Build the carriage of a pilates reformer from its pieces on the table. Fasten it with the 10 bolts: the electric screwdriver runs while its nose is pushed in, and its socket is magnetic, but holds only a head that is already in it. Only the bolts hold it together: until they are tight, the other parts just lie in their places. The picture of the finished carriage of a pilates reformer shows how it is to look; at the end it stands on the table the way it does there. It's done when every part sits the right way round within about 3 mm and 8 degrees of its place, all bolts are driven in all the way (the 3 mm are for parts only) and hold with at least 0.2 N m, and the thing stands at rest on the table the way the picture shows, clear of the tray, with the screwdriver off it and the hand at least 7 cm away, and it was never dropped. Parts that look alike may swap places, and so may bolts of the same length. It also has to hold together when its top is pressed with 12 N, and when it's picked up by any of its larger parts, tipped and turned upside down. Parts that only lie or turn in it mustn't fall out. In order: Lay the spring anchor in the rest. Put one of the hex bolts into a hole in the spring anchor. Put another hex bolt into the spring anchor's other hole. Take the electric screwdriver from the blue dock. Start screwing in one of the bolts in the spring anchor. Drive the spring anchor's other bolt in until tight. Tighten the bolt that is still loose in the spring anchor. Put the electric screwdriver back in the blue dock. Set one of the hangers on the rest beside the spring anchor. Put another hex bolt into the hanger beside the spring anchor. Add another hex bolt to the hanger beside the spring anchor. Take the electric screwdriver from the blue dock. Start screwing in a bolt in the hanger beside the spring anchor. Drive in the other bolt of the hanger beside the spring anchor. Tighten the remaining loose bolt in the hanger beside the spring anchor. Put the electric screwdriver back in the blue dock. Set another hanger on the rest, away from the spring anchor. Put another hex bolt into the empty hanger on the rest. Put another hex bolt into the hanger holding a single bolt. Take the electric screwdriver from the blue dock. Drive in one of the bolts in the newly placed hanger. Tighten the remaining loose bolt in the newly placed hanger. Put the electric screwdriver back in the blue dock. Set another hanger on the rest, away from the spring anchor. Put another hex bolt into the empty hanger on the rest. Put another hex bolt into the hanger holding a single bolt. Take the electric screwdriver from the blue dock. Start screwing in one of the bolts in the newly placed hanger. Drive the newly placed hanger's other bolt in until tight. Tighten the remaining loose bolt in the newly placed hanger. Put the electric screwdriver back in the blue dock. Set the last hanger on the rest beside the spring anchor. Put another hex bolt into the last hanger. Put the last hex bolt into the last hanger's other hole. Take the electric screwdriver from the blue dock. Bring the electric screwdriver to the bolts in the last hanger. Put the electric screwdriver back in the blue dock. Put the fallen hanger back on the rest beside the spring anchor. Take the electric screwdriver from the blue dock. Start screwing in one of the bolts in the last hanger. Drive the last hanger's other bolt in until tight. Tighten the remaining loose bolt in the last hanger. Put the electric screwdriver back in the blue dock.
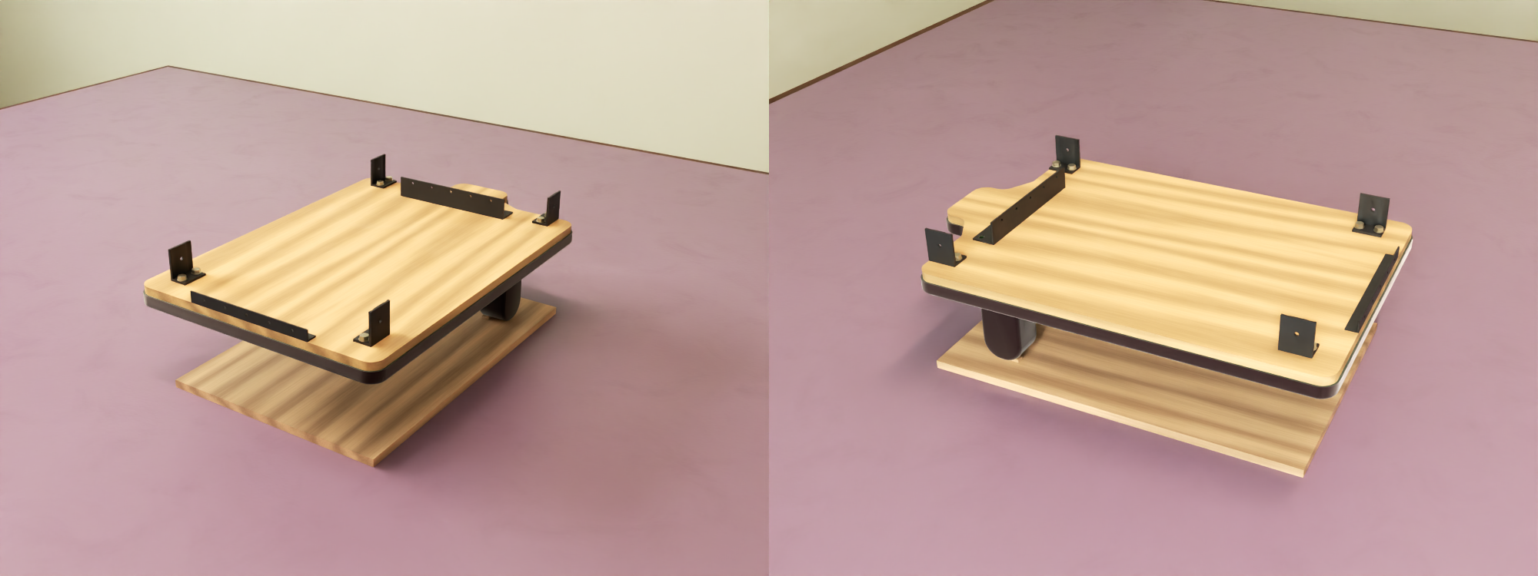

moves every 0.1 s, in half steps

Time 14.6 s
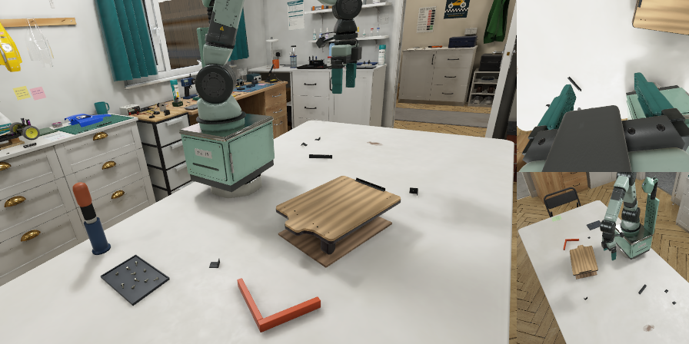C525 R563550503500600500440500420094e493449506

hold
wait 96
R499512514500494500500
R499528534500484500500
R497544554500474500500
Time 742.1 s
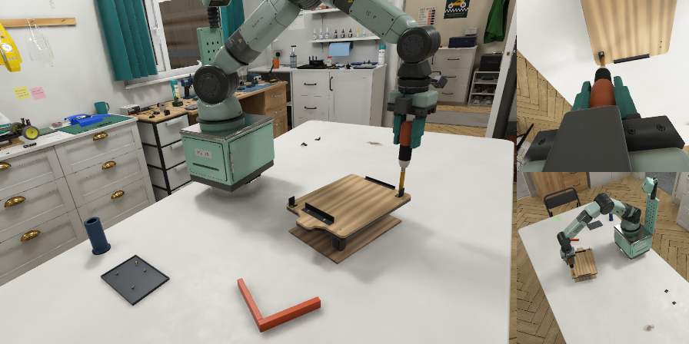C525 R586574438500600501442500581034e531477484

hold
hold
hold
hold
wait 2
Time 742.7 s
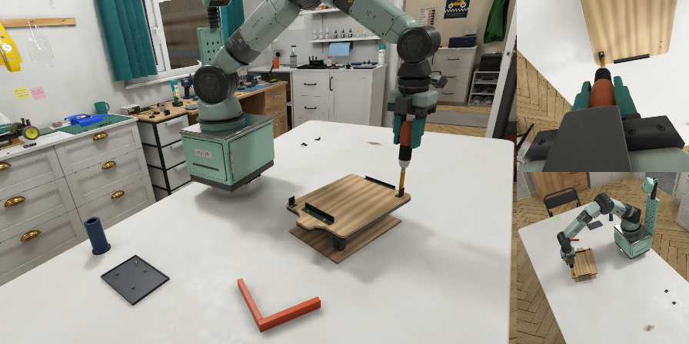C525 R586574438500600501442500581034e531477484

hold
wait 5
R500500500
R500510500
R500514500
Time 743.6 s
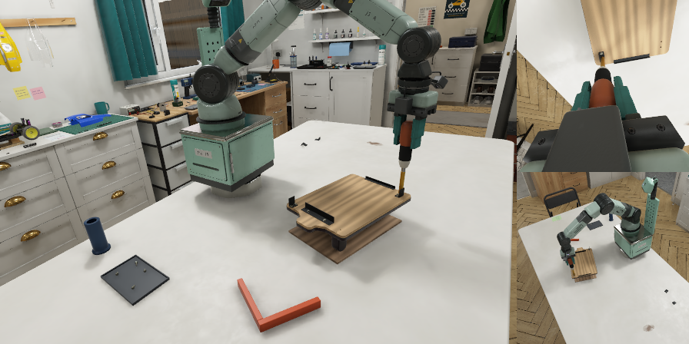C525 R586574438500600501442499581034e531477484

R500514500
hold
hold
R500506502
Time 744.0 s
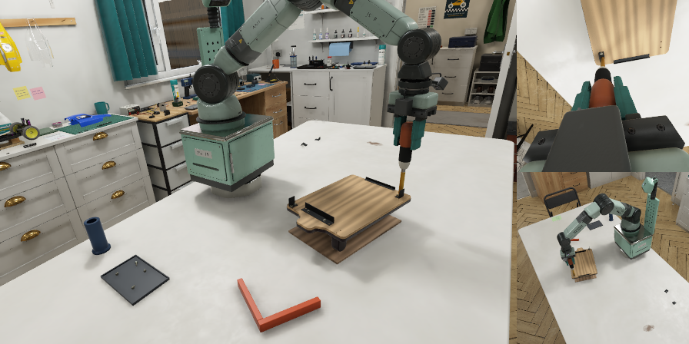C525 R586575438500600501442499581034e531478484

R500498502
R500492500
R500494500
R500494500
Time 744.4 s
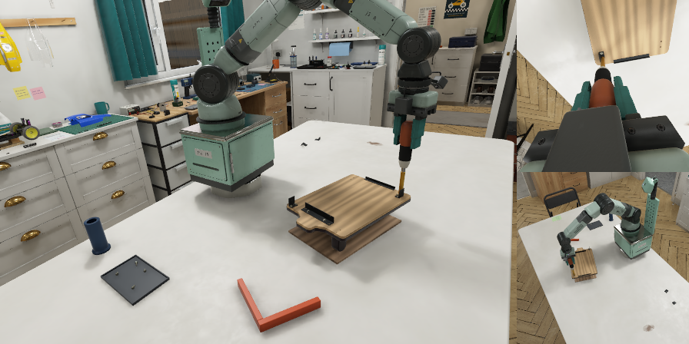C525 R586574438500600501442500581034e531477484

hold
hold
hold
hold
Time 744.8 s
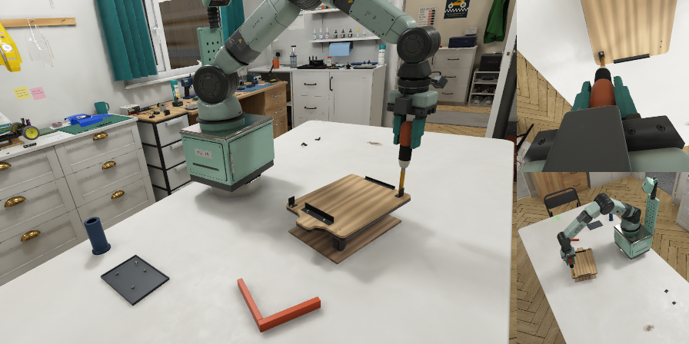C525 R586574438500600501442500581034e531477484

R500496500
hold
hold
hold
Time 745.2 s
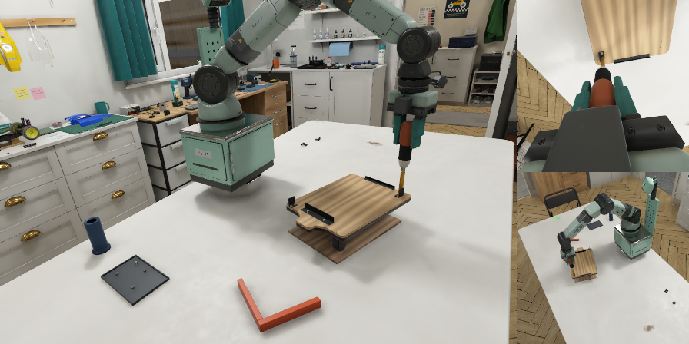C525 R586574438500600501442500581034e531477484

hold
hold
hold
hold
hold
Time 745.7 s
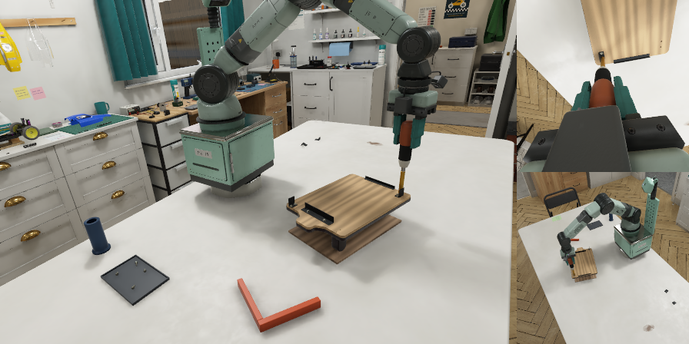C525 R586574438500600501442500581034e531477484

hold
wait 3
R500500500
R500510500
R500516500
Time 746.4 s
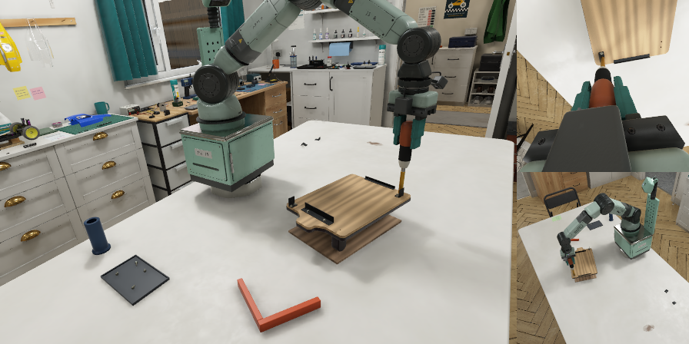C525 R586574438500600501442499581034e531478484

hold
hold
hold
hold
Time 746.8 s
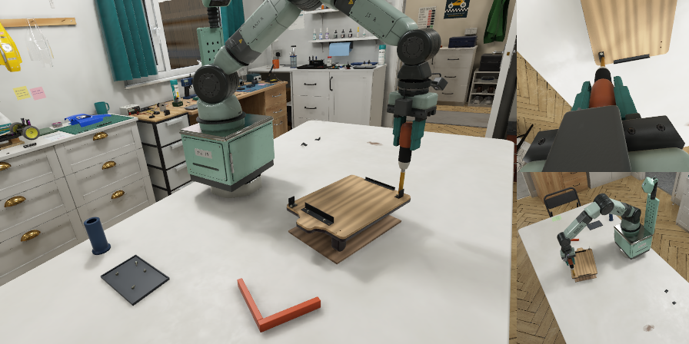C525 R586575438500600501442499581034e531478484

hold
R500504500
R498496500
R498492500
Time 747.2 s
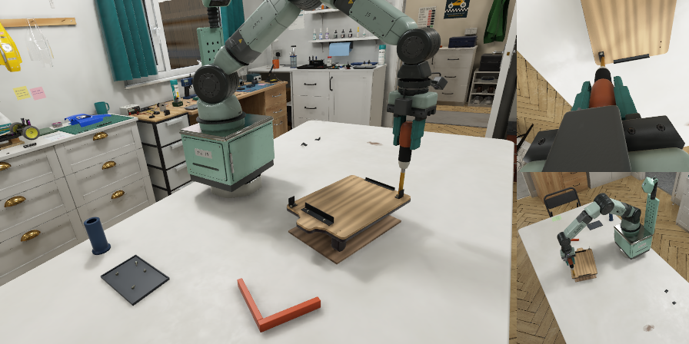C525 R586575438500600501442500581034e531478484

hold
hold
hold
hold
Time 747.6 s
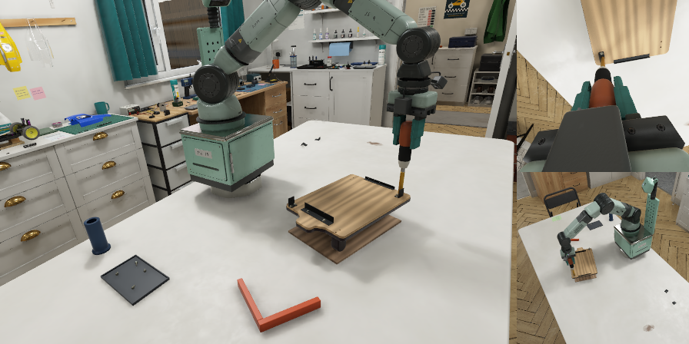C525 R585574438500600501442500581034e531477484

hold
hold
hold
hold
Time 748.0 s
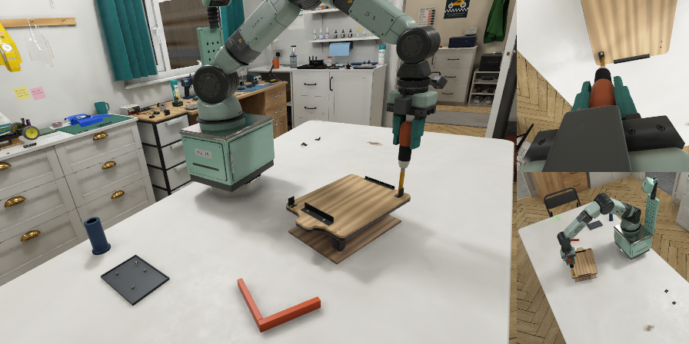C525 R585574438500600501442500581034e531477484

hold
hold
hold
hold
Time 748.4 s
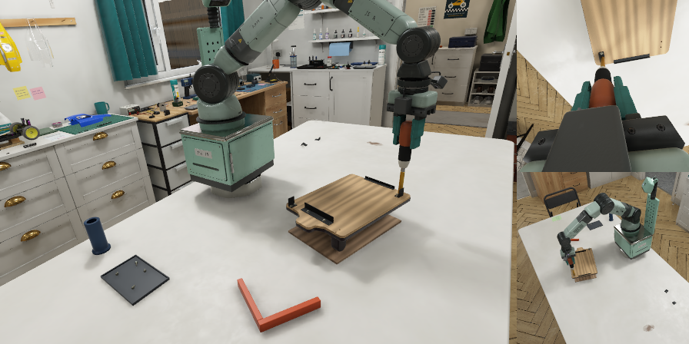C525 R585574438500600501442500581034e531477484

hold
hold
hold
hold
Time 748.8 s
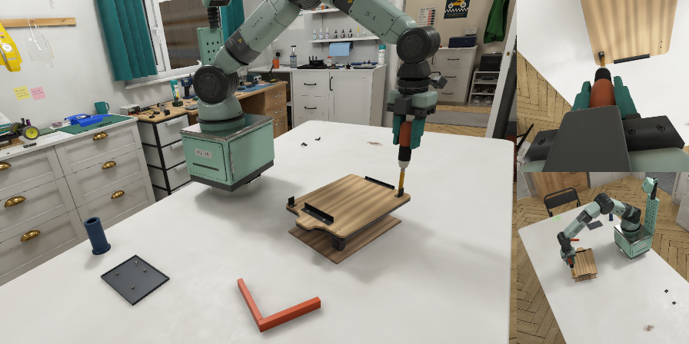C525 R585574438500600501442500581034e531477484

hold
hold
hold
hold
